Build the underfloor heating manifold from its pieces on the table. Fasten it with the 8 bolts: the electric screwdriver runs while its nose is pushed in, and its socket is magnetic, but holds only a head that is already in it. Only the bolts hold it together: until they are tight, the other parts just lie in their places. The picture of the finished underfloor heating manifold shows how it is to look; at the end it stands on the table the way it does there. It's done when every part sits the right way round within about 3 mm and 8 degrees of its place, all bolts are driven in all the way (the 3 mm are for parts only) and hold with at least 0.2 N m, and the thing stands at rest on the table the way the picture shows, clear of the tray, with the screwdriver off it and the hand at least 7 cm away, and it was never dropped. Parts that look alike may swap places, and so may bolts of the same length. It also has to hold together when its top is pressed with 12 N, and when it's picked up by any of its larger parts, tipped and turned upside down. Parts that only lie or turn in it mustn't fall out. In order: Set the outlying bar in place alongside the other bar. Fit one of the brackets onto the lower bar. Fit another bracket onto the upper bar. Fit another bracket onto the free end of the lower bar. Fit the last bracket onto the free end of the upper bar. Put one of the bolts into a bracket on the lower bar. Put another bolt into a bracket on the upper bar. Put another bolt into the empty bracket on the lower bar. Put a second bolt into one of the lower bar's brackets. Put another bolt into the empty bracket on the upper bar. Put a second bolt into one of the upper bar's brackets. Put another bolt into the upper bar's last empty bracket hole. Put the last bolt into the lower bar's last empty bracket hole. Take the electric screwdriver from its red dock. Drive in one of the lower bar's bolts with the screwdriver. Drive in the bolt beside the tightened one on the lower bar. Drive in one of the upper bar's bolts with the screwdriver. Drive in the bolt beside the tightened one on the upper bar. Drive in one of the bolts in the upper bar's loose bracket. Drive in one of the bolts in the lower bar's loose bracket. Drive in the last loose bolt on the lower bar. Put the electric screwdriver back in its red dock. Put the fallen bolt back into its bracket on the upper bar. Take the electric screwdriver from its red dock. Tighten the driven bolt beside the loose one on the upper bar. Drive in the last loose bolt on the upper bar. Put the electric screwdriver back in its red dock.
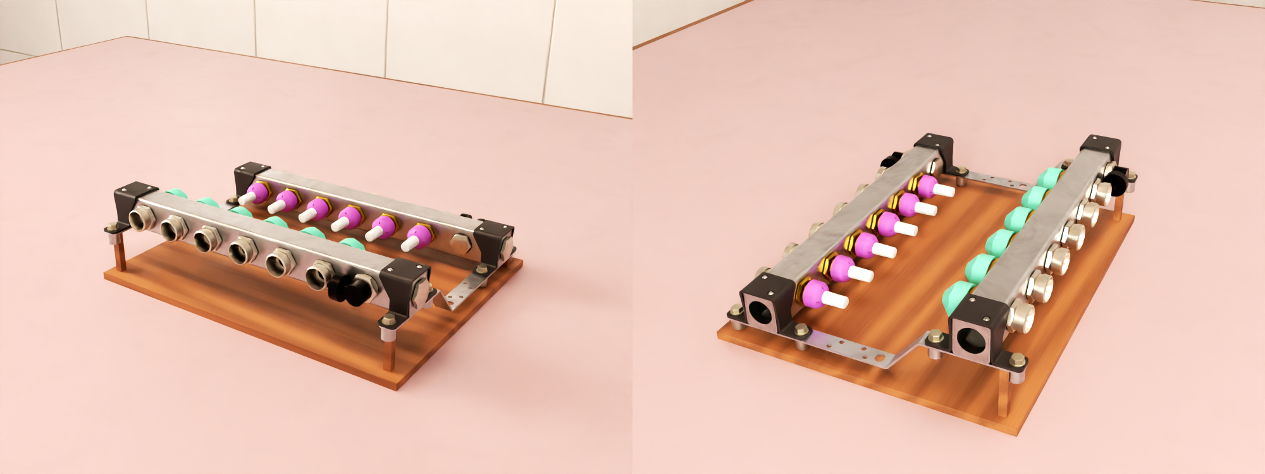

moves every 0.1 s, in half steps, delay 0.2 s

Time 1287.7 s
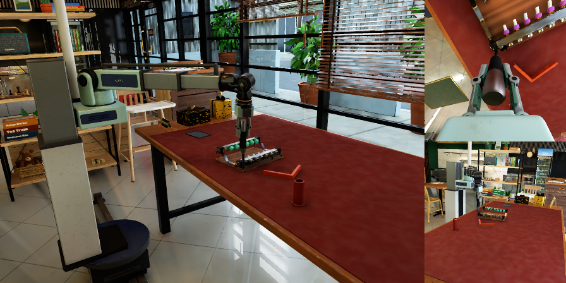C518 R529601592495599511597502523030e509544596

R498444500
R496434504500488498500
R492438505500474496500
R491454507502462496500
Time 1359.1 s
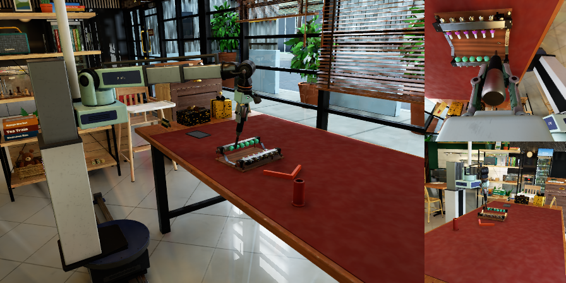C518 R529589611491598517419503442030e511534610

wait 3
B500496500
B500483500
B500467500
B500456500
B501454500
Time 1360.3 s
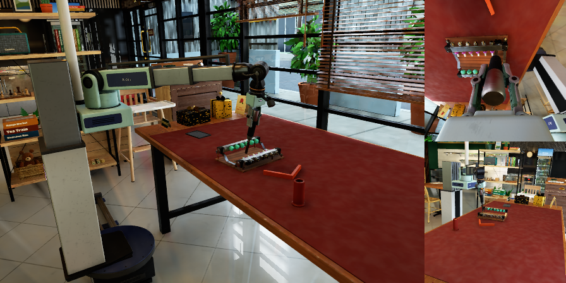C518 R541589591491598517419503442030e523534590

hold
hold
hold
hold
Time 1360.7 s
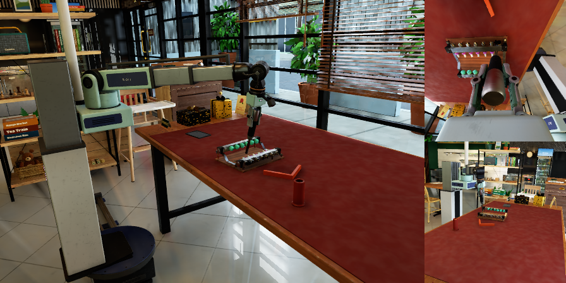C518 R540589592491598517419503442030e522534591

hold
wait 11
R502488498
R505476492
R509460483
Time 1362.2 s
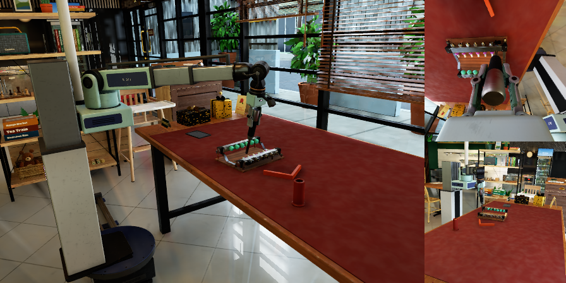C518 R540589592491598517419503442030e522534590

R514450469
R524446448496502498500
R533446424494504498500
R541450401490506495500
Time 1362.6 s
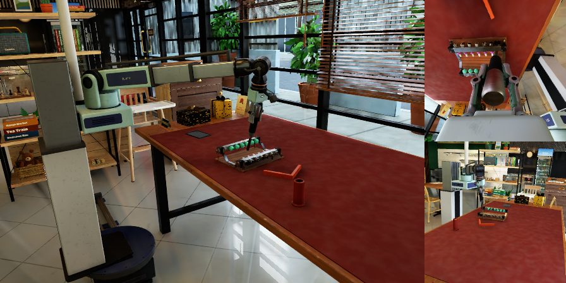C518 R543582588492598517419503442030e524528587

R546456387488508493500
R549464375486508493500
R549470371485510491500
R549476367485510491500
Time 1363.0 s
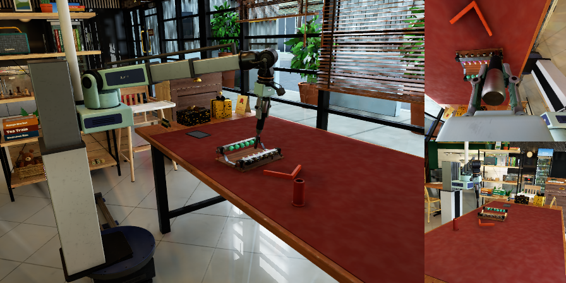C518 R548575574494599512417502445030e528523578

R550480365485510491500
R552484365485510491500
R552486365485510491500
R552492365485510491500
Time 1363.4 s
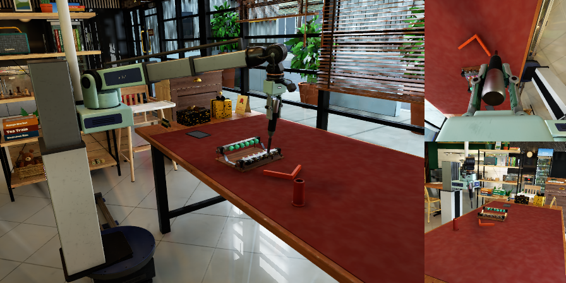C518 R556572553500600504414502449030e534518563

R552498365485510491500
R551508371485508491500
R547518379486508493500
R539528400490506493500
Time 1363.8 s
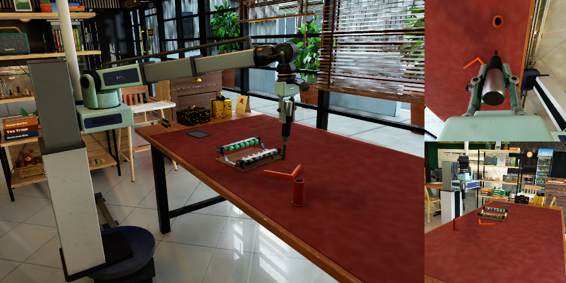C518 R565571531504600496412502453030e540517548

R530536422
R517540451
R510540473
R505530490
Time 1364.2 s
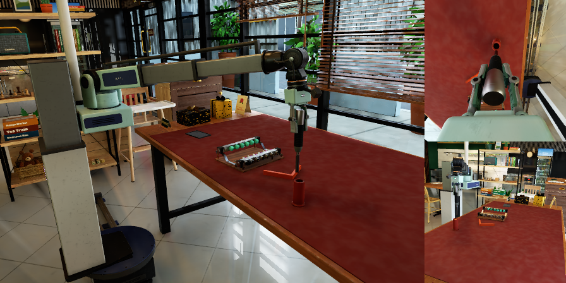C518 R571576516507599491410503456030e545521535

R500516496
hold
hold
R500498500
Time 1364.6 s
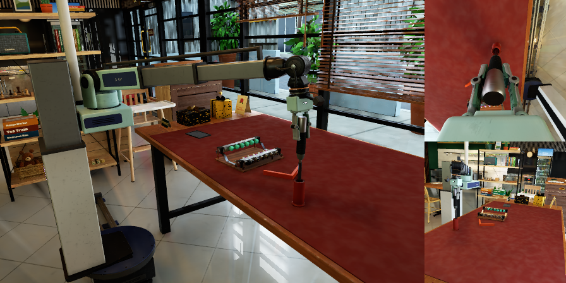C518 R572580514507599491410503456030e547526532

hold
hold
hold
hold
R500498500498500500500
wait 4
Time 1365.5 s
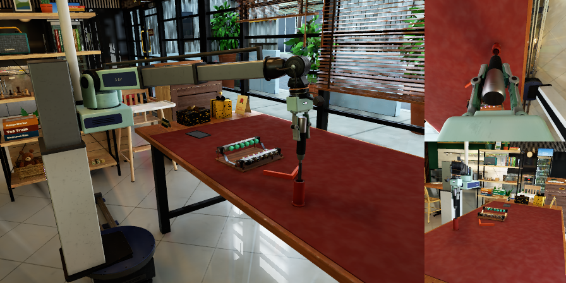C518 R572581513508599490410502456030e547526532

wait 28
R498506500
R498516500
R498524500
R500530500502500500500
R500542500
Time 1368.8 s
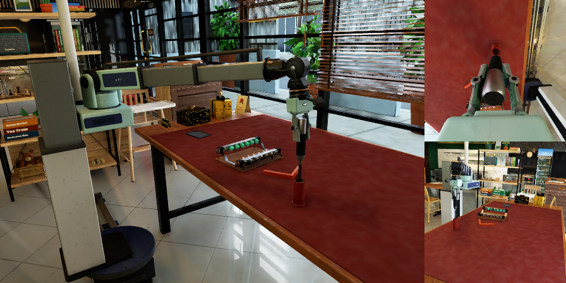C518 R571582513508599490410502456030e546527532

R500554500
R500564500
R500566500
R498560500
